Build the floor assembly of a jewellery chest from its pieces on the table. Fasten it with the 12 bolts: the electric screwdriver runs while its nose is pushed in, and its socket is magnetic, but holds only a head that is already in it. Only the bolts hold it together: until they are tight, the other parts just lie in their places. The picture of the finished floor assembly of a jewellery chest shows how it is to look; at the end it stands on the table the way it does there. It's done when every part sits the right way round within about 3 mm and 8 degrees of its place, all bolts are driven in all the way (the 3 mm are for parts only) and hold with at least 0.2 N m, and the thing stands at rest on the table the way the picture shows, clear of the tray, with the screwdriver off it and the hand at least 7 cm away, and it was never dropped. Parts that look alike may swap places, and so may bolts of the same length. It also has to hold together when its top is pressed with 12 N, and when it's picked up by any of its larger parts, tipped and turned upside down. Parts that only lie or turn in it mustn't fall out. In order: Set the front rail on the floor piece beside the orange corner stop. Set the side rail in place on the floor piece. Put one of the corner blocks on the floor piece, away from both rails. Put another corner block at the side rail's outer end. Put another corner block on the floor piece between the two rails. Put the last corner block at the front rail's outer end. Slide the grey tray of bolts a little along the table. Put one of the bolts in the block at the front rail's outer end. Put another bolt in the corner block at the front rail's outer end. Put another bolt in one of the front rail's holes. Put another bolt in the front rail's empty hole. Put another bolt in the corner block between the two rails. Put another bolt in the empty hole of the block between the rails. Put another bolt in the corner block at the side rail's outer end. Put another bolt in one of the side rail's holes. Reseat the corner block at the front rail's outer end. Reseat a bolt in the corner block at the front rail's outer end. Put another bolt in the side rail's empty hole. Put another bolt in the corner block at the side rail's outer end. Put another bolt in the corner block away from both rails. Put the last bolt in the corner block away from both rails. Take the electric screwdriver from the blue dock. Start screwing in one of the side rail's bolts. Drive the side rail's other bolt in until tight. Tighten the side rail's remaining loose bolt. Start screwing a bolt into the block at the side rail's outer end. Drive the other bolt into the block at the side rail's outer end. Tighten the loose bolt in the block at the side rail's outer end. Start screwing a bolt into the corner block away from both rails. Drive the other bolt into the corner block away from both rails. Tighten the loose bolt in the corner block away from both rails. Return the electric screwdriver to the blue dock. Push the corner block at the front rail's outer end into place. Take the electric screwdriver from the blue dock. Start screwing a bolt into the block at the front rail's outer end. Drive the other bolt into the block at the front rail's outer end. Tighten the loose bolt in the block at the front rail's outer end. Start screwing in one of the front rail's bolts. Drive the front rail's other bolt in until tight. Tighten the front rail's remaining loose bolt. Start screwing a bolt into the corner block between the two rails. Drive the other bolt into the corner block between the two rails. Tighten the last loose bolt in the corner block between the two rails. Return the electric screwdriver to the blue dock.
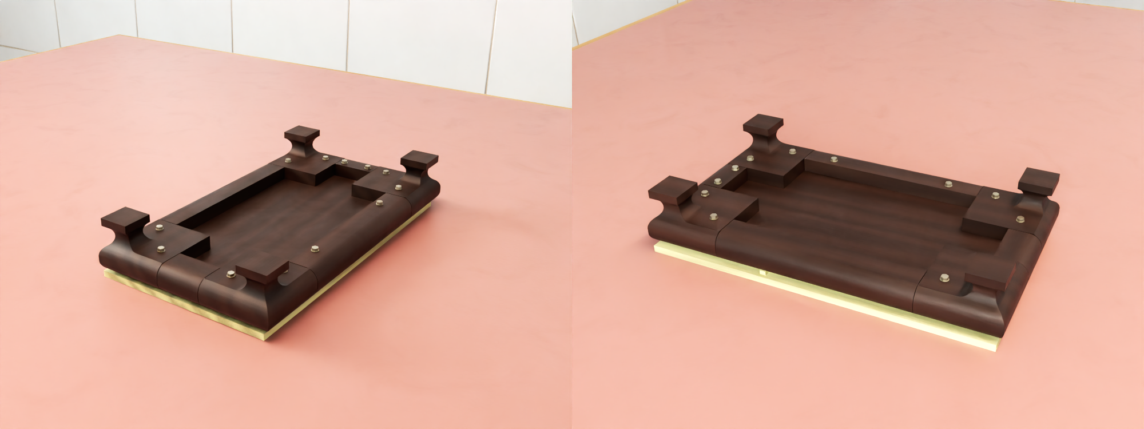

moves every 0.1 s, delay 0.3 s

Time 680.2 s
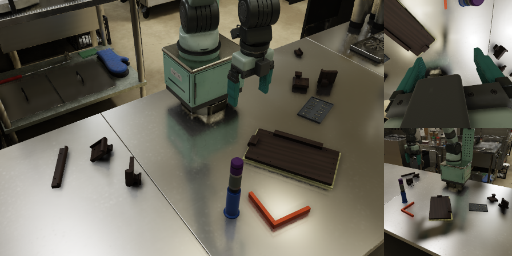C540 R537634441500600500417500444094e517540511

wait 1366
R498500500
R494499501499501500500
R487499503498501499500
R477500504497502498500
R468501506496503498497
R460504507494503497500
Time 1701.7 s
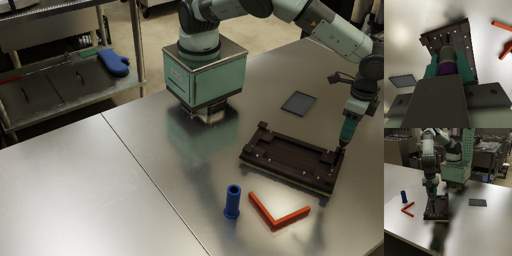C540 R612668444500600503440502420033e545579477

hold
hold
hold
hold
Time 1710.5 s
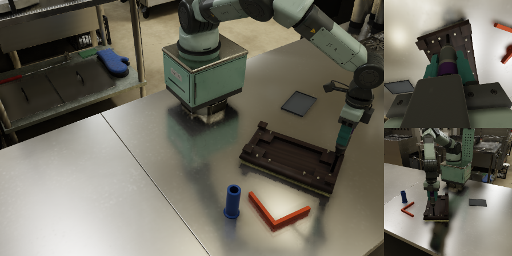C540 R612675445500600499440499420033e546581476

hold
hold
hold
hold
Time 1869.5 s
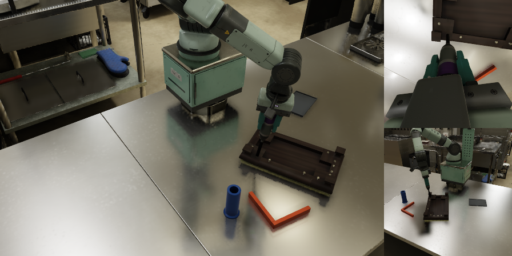C540 R557674457493599514599509485033e492577469

R500500500501482496500
R500499500501483496500
R500499500501483497500
R501499500501483497500
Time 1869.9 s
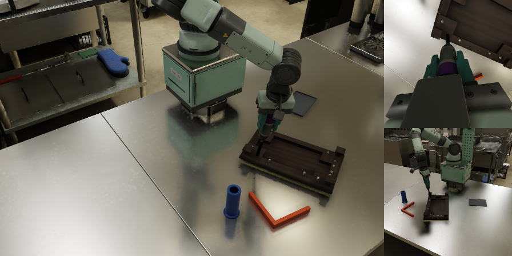C540 R556674457494599514599504516033e490580468

R501499500501483497500
R501499500501483496500
R500499500501483496500
R501499500501482496500e494510497
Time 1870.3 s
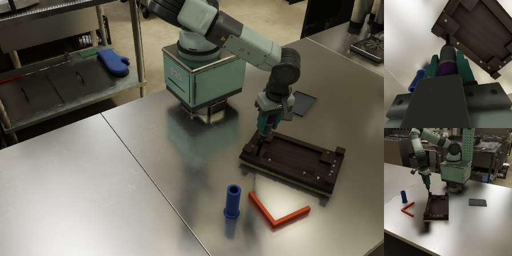C540 R556674457494599514593501538033e488582467

R501499500501482497500
R501500500501483496500
R500500500501485496500
R501500500501491498500
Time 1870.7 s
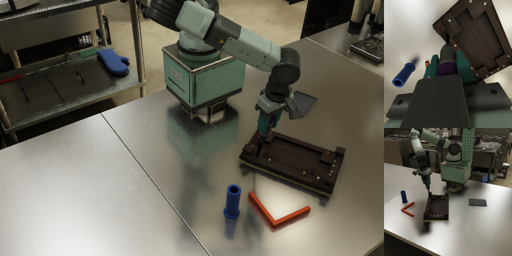C540 R557674457494599514577496564033e487585466

hold
hold
hold
hold
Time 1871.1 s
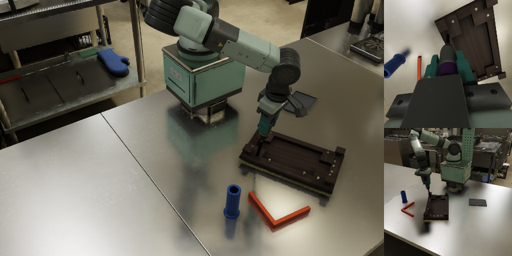C540 R557674456493599514567494574033e486587465

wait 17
R500499500500501499500
R500499500500504499500
R501498500500504499500
R501498500
R501497499
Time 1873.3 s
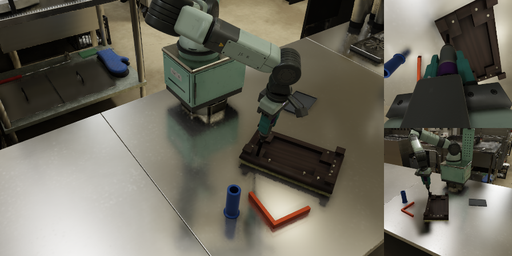C540 R556674457494599514568494573033e486586466

R501496499
hold
hold
hold
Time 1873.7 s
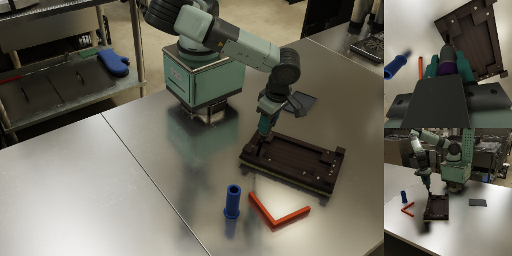C540 R556673456494599514570494571033e486586466

hold
hold
R500499500500500501500
hold
hold
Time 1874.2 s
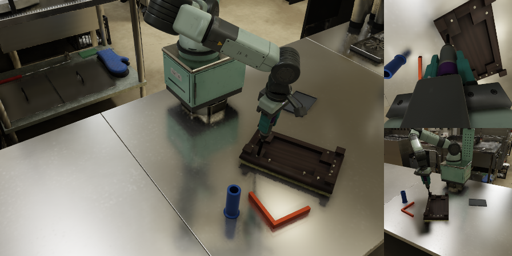C540 R557673456495599514570493571033e485586466

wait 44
R500498500500501500500
R500496500500504500500
R501494499500507501500
R501494499500510502500
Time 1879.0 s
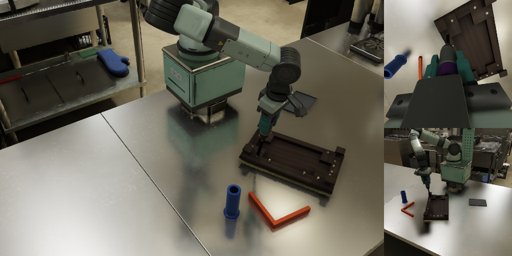C540 R557673456494599514571494570033e486586466

R500496500499514502500
R500497500499517502500e501495502
R500498499499517503500
R500498499499517503500
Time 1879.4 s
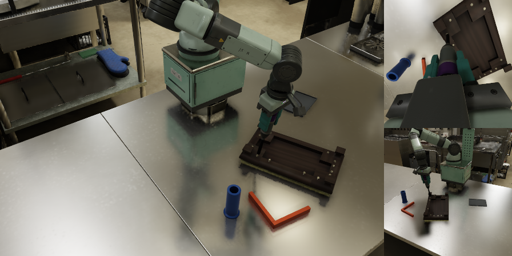C540 R557671456495599514582497557033e487583467

R500497500499518502500
R500497500499518502500
R500498500499517503500
R500498500499517503500
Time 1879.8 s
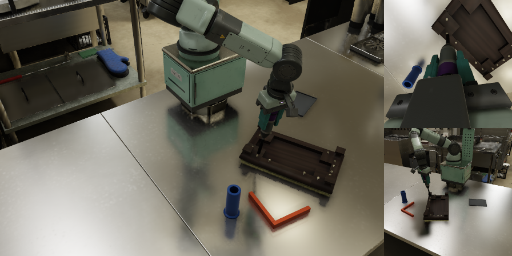C540 R557670456495599514595500532033e488580468

R500498500499518503500
R500498500499518503500e503495502
R500497499499518503500
R500498499499517502500
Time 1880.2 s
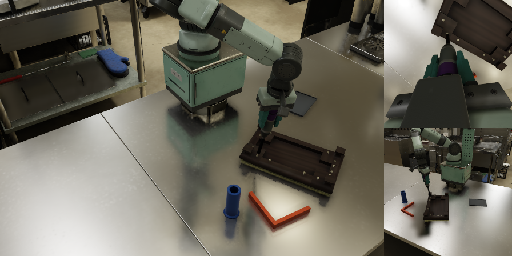C540 R557670456494599514600505506033e490577470

R500498500499517502500
R500499500499518503500
R500499500499518503500
R500499500499517503500
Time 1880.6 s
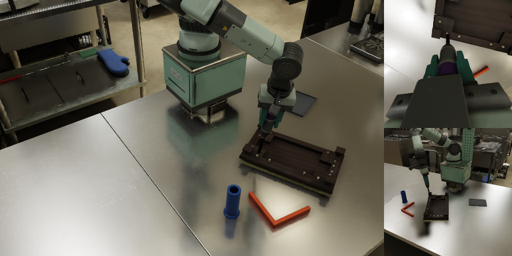C540 R557669456494599514597509479033e491574471

R500499500498517502500
R500499500499518502500
R500499500499518503500
R500499499499518503500e504496502
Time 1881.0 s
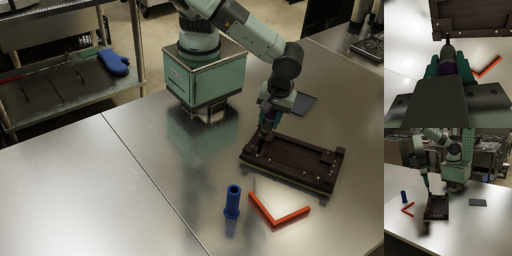C540 R557669456494599513588511453033e494571473

R500499500499517503500
R499499500499518503500
R500498500499517502500
R500498501499517502500
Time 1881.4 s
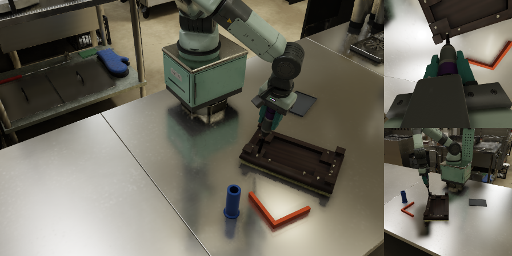C540 R557669456494599514573514433033e496569474

R500499500499518503500
R501499500499518503500
R500499500499518502500
R500499500499517502500
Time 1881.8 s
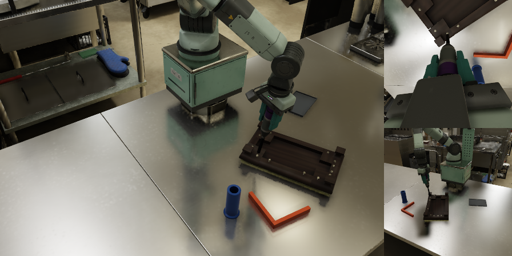C540 R557669456494599514549515414033e499566476

R500499500499517503500
R501499500499518503500e505497502
R500499500499518503500
R500499500499518503500
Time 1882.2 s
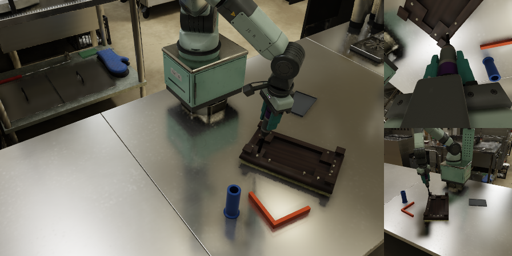C540 R557669456494599514524515404033e502563478

R500499500499518502500
R500499500499518502500
R500499500499517503500
R501499500499517503500
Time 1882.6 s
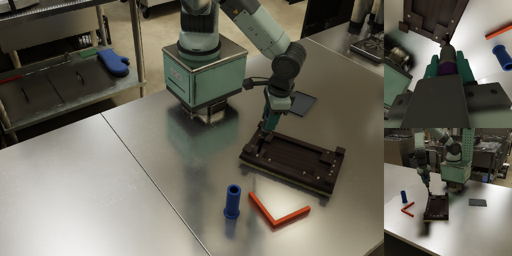C540 R557669456494599514499514401033e504562479

R500499499499517503500
R500499500499515502500
R500499500499510501500
R500499500500506501500
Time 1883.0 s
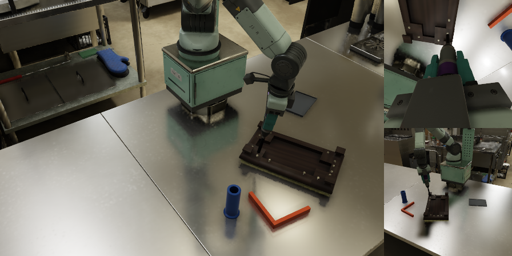C540 R557669456493599514473512404033e507560481

hold
hold
hold
hold
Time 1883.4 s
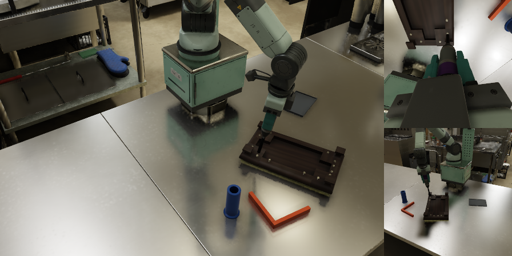C540 R557669456493599514463511408033e508559481

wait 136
R500501500500499500500
R500502501500498499500
R499504501500495499500
R499506501500493499500
R499506501500493499500e496505495
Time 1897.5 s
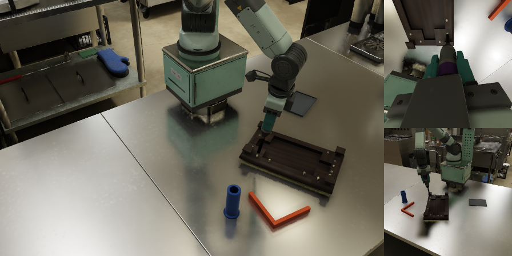C540 R557670456493599514464511407033e508560481

R499504501500495499500
R500502501500499500500
R500501500500503501500
R500500500500505501500
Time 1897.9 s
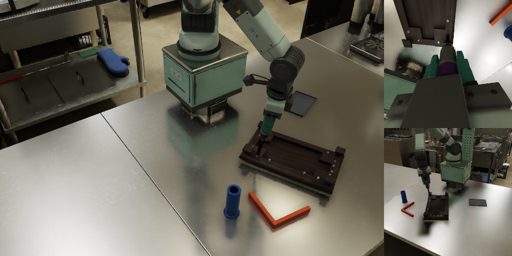C540 R557672456494599513473511404033e506561479

R500500500500505500500
R500500500500506501500
R500500500500507501500
R500500500499507501500
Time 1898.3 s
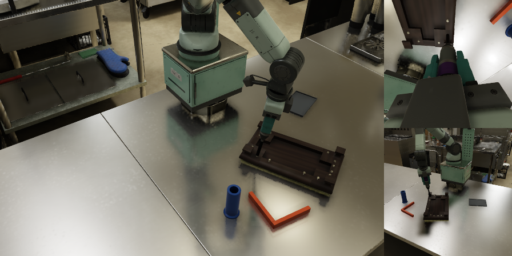C540 R557673456494599514467511406033e507561479

R500500501499508501500
R500501500499509501500
R500501500499510502500
R500501500499511502500
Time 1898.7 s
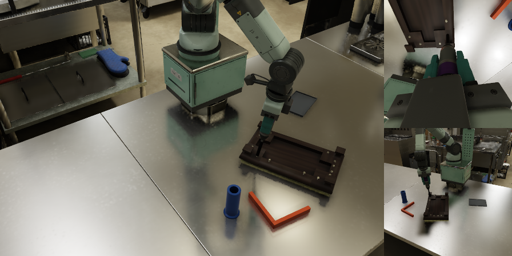C540 R557673457493599514455509411033e509561480

R500501500499512502500
R499501500499512502500
R499501501499512502500
R499501501499513502500
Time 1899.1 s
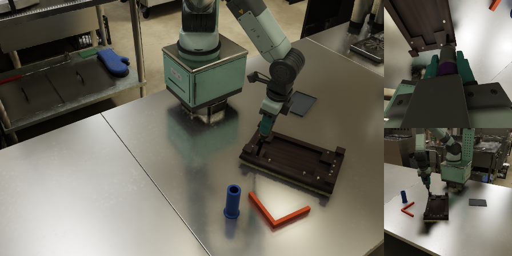C540 R557673457493599514441507420033e511560481

R500501500499512502500
R500500500500512502500
R500499500500512502500
R500499500499512502500
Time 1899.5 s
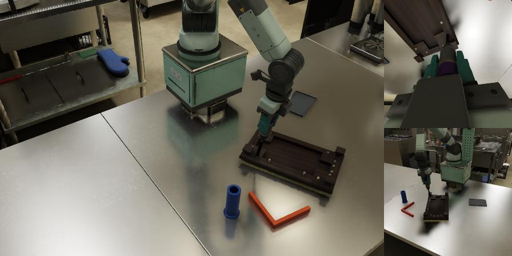C540 R557674457494599514428505431033e512559482

R500499500499512502500
R500499500500511502500e501500500
R500499500500508502500
R500499500500505501500
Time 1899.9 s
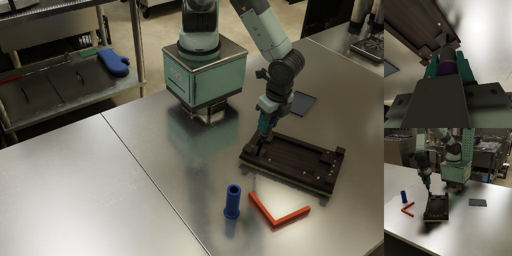C540 R557674457494599514416502445033e514558483

hold
hold
hold
hold
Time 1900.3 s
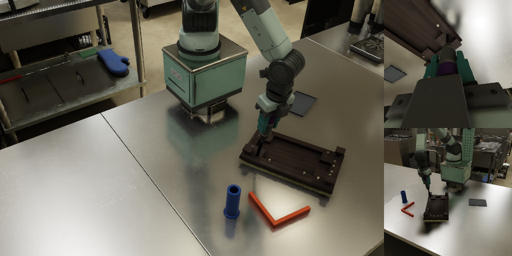C540 R557674457493599514412501452033e515558483

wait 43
R500499501
R499499502500500500500
R499499502499500499500
R499500502
R499500502499500500500
R499500503
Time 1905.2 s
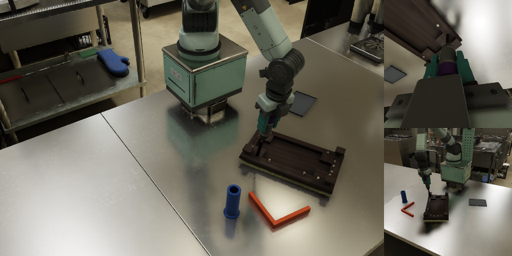C540 R556674457494599512412501452033e514557484

R499500503499501500500
R498500503
R498501503500500499500
R499501503500500500500
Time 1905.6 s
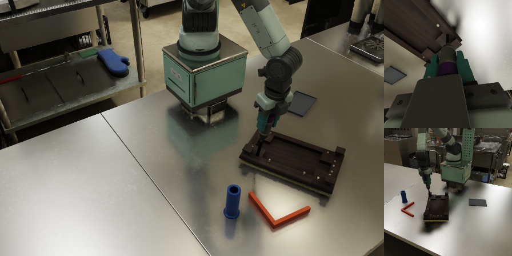C540 R556673458495599510412500453033e514556485

R499500503500500500500
R499501503500500500500
R499501503500500500500
R499501503500500500500
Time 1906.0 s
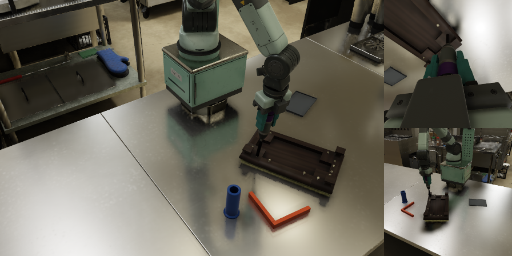C540 R556673459496600508412501453033e514555487

hold
R499502502
hold
hold
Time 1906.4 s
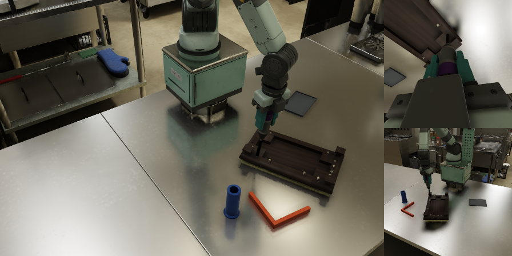C540 R555673459497600506412500453033e514554488

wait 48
R499503502
hold
hold
hold
R500501501
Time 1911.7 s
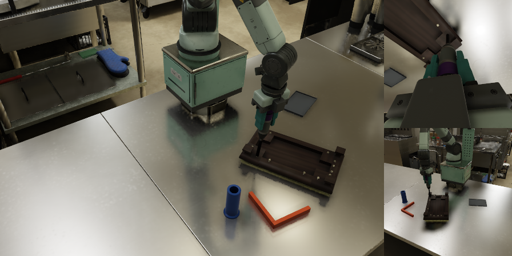C540 R555674459497600506412500453033e514554488

R500500501
hold
hold
hold
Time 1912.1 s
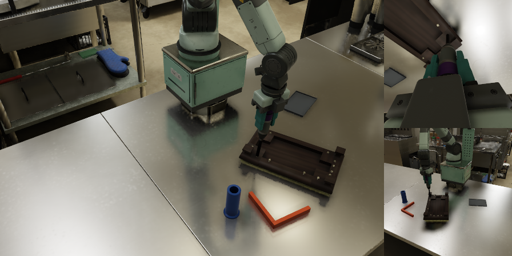C540 R555673459497600506412500453033e514554488

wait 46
R501501499503499501500
R502500496505498502500
R503501495506498502500
R503500495505497502500
R502500497504497501500
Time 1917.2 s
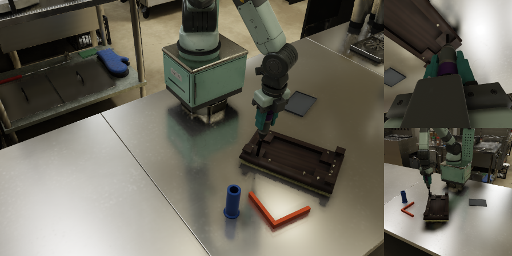C540 R556673458495599509413500451033e514555486

R501499499502499500500
R500495499
R501490498
R501490498
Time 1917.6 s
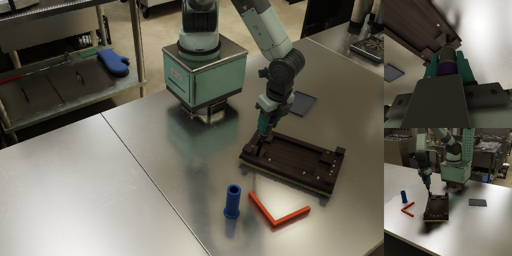C540 R557674457493599514414501449033e514558483

hold
hold
hold
hold
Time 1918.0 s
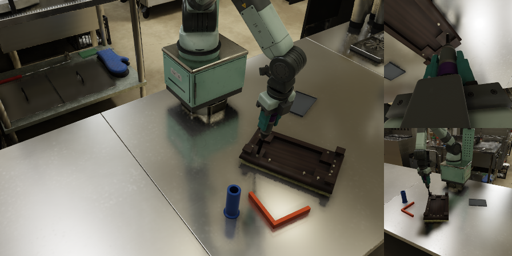C540 R557671456493599514414502449033e514557484

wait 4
R500497499
R500494499
R501493499
R501494499
R500496499
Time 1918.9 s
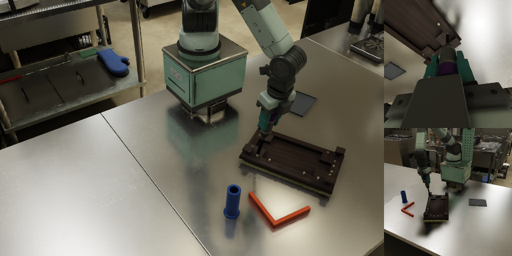C540 R557670456494599514414502449033e514557485

hold
hold
hold
hold
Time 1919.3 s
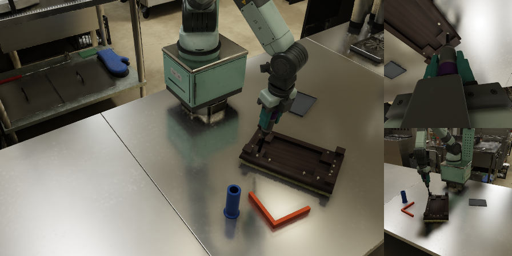C540 R557669456493599514414502449033e514556485

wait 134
R500497499
R499493499
R497487495499499500500
R494480489
R489475482499498499500
R484473475498497498500
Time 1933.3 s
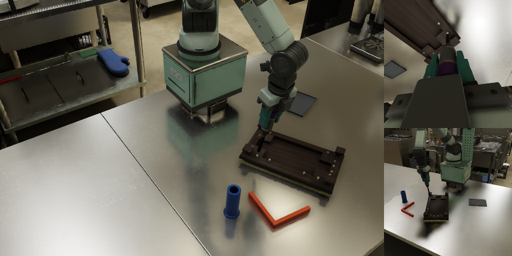C540 R556666455493599513414501449033e513555486

R480475469497497498500e483498503
R477479465496497499500
R476483463496496499500
R475486461497496498500
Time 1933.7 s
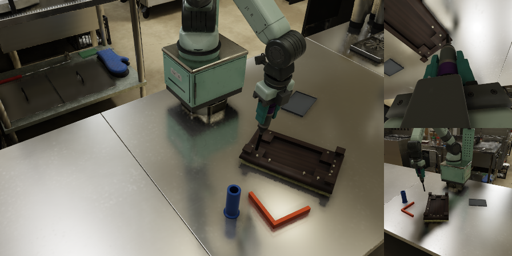C540 R550655444495599510416502445033e507553489

R474490461497496498500
R473493460496496498500
R477497464496496498500e486514487
R479501469497497499500
